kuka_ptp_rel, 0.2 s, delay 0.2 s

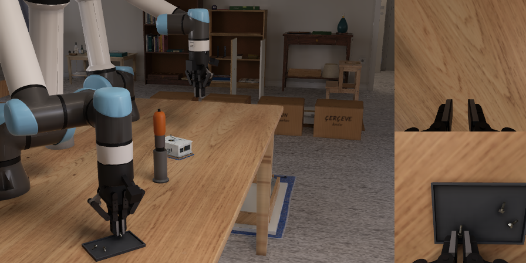R joints -40 12 128 140 90 1, 485 -601 37, -1 1 -100, -66 -75 0, 6. L joints 4 -7 124 116 90 64, 446 260 171, 1 1 -100, 87 -50 0, 18. Camera 910 -1528 524, -25 93 -27, 97 26 0

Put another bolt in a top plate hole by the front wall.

R: PTP_REL {A1 4.73, A2 -0.22, A3 -2.73, A4 -6.77, A5 0.83, A6 3.42}
R: GRIP(3.3)
